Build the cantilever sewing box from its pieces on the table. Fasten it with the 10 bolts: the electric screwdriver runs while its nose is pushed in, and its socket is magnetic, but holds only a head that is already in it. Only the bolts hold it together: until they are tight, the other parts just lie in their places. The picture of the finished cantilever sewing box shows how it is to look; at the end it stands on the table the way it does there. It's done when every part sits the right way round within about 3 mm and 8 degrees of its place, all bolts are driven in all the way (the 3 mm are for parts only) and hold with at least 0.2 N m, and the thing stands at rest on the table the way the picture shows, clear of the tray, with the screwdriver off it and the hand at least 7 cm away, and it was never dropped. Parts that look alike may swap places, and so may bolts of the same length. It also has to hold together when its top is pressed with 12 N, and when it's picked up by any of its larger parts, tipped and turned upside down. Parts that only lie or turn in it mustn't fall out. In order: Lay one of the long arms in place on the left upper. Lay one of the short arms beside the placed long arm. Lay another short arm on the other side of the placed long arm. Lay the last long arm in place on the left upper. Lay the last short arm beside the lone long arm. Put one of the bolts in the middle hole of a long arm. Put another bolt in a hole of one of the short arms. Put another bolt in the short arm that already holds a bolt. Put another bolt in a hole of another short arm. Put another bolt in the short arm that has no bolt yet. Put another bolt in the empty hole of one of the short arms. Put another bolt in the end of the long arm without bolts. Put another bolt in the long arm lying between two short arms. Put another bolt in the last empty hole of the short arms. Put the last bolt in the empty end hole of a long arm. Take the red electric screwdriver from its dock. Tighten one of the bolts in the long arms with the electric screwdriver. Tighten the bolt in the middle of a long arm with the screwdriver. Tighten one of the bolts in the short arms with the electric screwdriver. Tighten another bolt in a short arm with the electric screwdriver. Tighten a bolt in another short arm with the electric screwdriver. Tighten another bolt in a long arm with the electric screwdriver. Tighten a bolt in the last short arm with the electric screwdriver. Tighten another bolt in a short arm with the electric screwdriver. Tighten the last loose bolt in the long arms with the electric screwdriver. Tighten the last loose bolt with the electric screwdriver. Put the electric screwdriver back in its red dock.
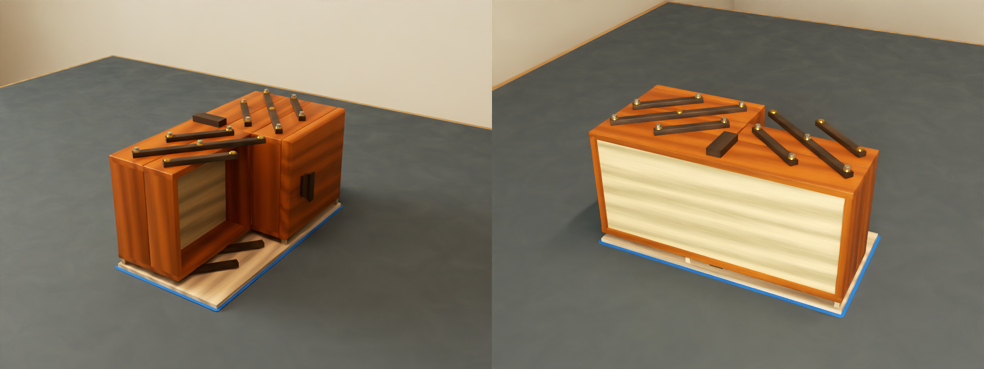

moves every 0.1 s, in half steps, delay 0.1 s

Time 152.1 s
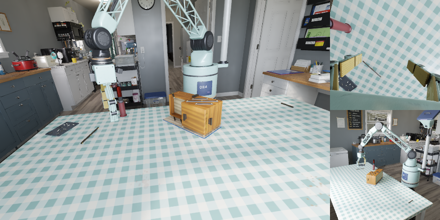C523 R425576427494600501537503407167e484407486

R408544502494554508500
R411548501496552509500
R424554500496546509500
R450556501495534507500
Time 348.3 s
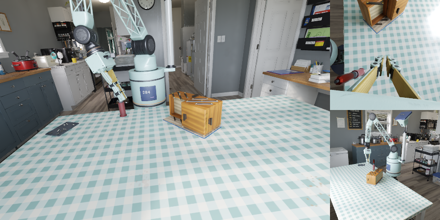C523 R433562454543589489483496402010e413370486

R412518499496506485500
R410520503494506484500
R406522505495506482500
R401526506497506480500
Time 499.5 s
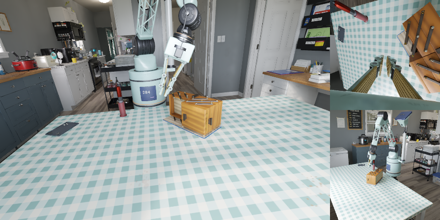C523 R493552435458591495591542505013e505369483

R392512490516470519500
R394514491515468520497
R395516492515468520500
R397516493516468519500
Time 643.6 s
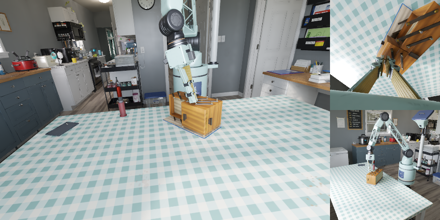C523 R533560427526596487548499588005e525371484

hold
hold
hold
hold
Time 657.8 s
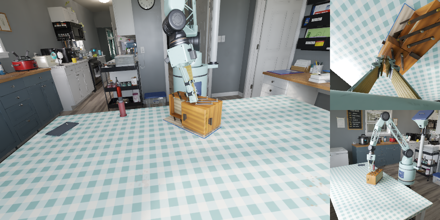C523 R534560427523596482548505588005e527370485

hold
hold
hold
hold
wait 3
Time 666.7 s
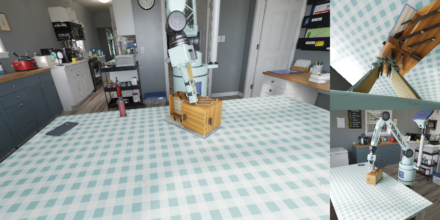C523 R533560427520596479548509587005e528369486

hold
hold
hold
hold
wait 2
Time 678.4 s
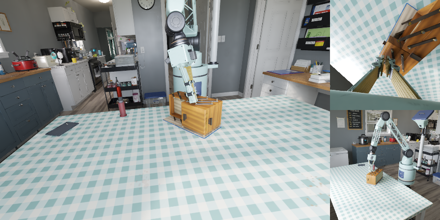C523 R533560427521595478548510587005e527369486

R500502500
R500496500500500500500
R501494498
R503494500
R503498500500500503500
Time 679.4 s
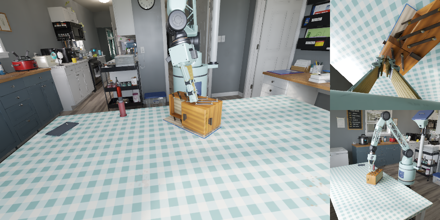C523 R534559427520595478548510587005e528368487

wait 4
R500500500502500501500
R500500500500500503500
R500500500500500503500
hold
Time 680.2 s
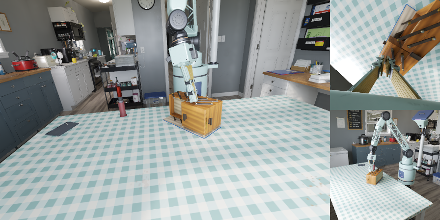C523 R534560427519596478548510587005e529368487

hold
hold
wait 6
R500502500
R500508500
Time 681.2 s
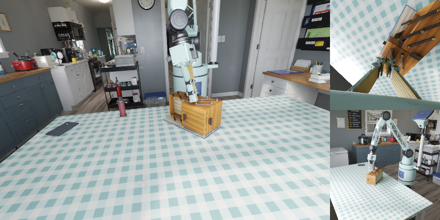C523 R534560427519596479548510587005e529368487

R500510500
R500508500
hold
hold
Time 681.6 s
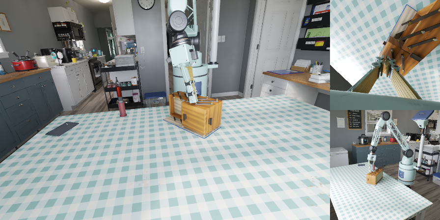C523 R533561427519596478548510587005e529369486

hold
hold
hold
hold
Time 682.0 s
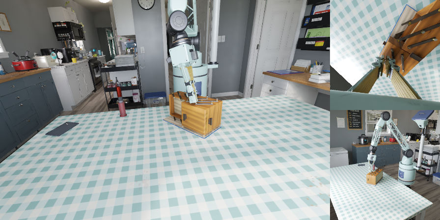C523 R533561427519596478548510587005e529369486

hold
hold
hold
hold
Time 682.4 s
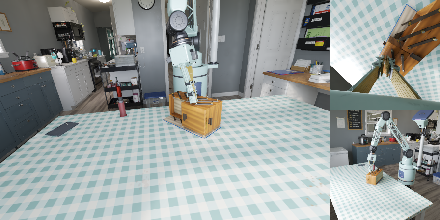C523 R533561427519596478548510587005e529369486

hold
hold
hold
hold
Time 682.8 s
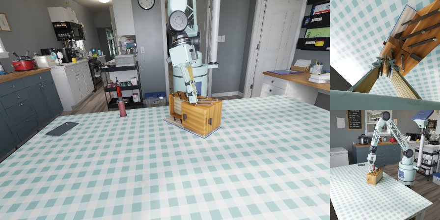C523 R533561427519596478548510587005e529369486

hold
hold
hold
hold
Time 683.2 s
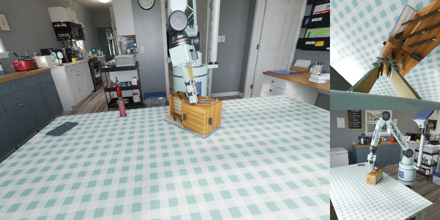C523 R533561427519596478548510587005e529369486

hold
hold
hold
hold
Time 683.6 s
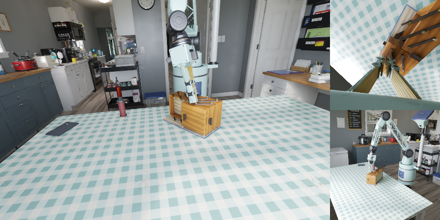C523 R534561427519596478548510587005e529369486

hold
hold
hold
hold
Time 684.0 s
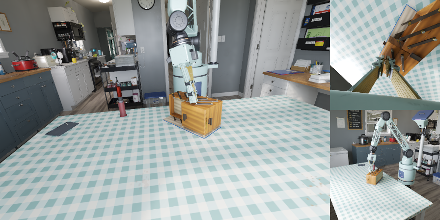C523 R534561427519596478548510587005e529369486

hold
hold
hold
hold
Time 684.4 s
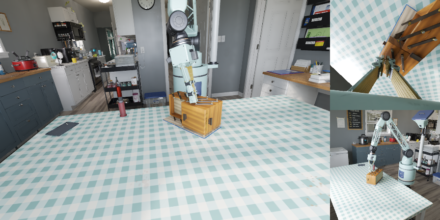C523 R534561427519596478548510587005e529369486

hold
hold
hold
hold
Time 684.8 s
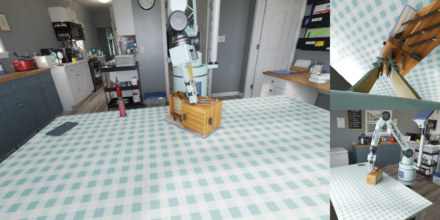C523 R534561427519596478548510587005e529369486

hold
hold
hold
hold
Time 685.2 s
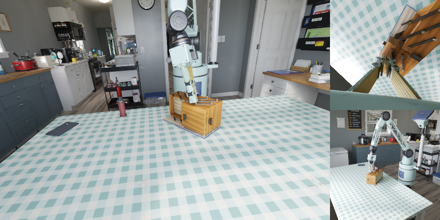C523 R534561427519596478548510587005e529369486

hold
hold
hold
hold
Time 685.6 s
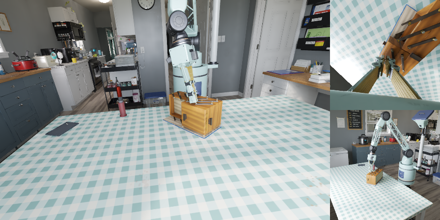C523 R534561427519596478548510587005e529369486

hold
hold
hold
hold
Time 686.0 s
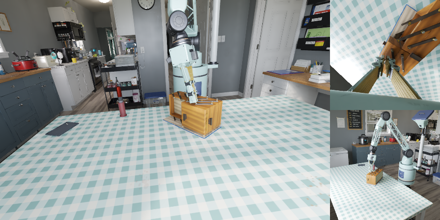C523 R534561427519596478548510587005e529369486

hold
hold
hold
hold
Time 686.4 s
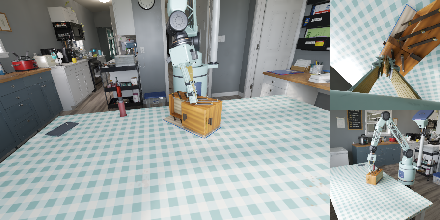C523 R534561427519596478548510587005e529369486

hold
hold
hold
hold
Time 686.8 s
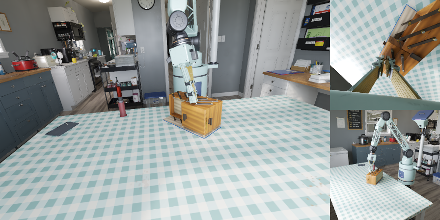C523 R534561427519596478548510587005e529369486

hold
hold
hold
hold
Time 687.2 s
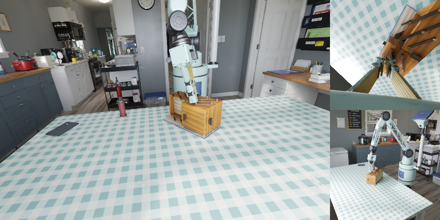C523 R534561427519596478548510587005e529369486

hold
hold
hold
hold
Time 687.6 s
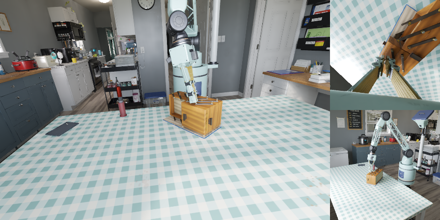C523 R534561427519596478548510587005e529369486

hold
hold
hold
hold
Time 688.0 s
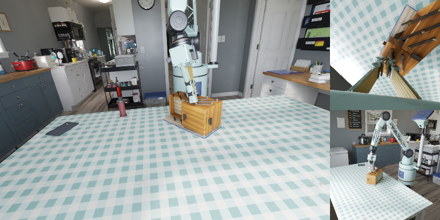C523 R534561427519596478548510587005e529369486

hold
hold
hold
hold
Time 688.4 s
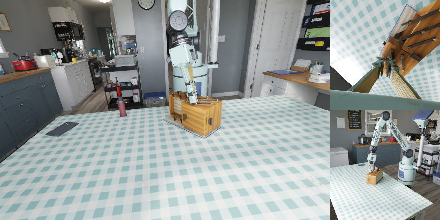C523 R534561427519596478548510587005e529369486

hold
hold
hold
hold
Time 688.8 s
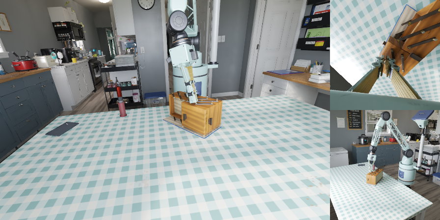C523 R534561427519596478548510587005e529369486

hold
hold
hold
hold
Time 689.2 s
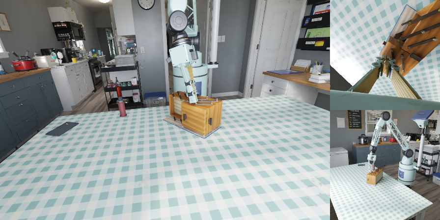C523 R534561427519596478548510587005e529369486

hold
hold
hold
hold
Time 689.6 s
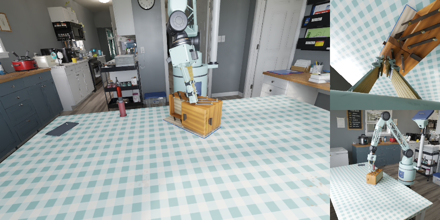C523 R534561427519596478548510587005e529369486

R501502498
R503498500
R500490500
R493478500
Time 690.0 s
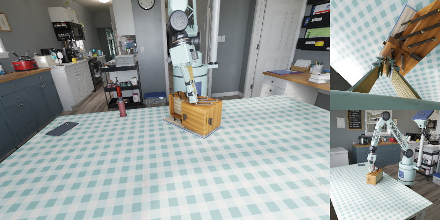C523 R534560427518596479548510587005e529368487

R476476503502500501500
R449484506504500505500
R427494510506502509500
R416498512509502511500
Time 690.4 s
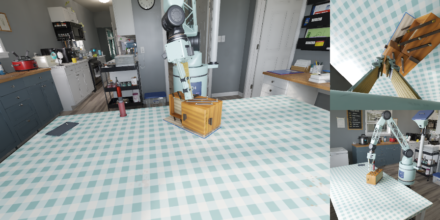C523 R524556428516597480548510587005e525366491

R410500513511502515500
R405504514512502518500
R400506513511502520500
R398508513511502520500
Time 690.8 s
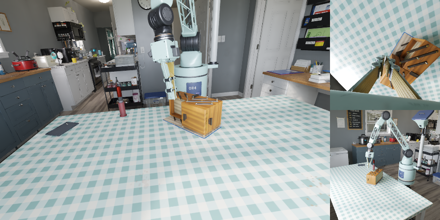C523 R503556431507599487547508588005e518367492

R395508514512502521500
R393508513512502521500
R393508513511502522500
R392510514513502524500
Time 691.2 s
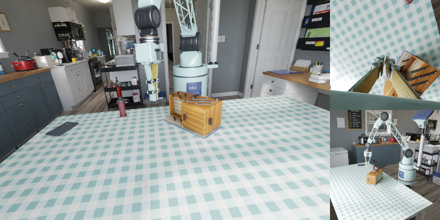C523 R480558434496600495547507588005e510371491

R392510514513502524500
R393510513511502522500
R393510513511502522500
R393512513512502521500
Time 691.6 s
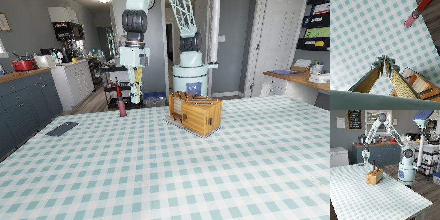C523 R456560437484599503548505588005e501376488

R394510511512500521500
R394512511511500522500
R396512512511502522500
R394516511511502522500
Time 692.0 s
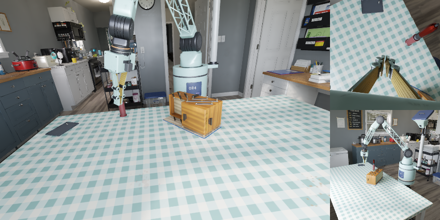C523 R430563440471595512548503587005e492383485

R393516513511500522500
R393516513511500522500
R395516514511500522500
R396518512511500522500
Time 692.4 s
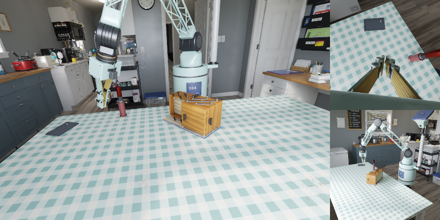C523 R410566443462590519549502587005e482392481

R397520511511500522500
R397520511511500522500
R396522512511500522500
R396526512509498521500
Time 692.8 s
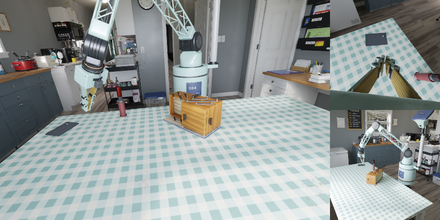C523 R387571446452583527550501587005e472404477

R394530511509498521500
R397532511509500521500
R400534510511498522500
R404540511511498522500
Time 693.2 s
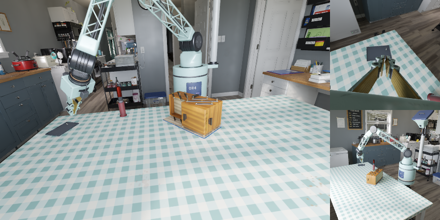C523 R364578449443575534551499586005e460420474

R411550511509498521500
R425558509508498520500
R442562506507498517500
R467556501505496513500
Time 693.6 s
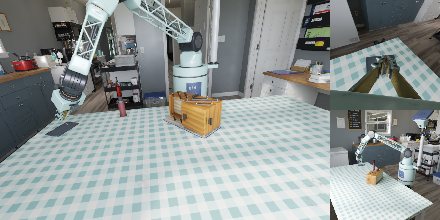C523 R347591451435565540552499586005e451439470

R486548502503496510500
R497534500
R501522498500498503500
R504512498
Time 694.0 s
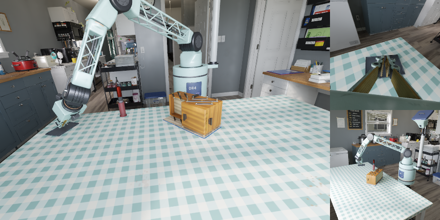C523 R345597451432562539550500586005e449448467

R501508498
R500506500
hold
hold
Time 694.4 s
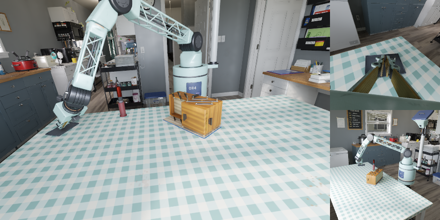C523 R345598451432562539550500586005e449449467

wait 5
R500500500500500500514
R500500500500500500507
hold
hold
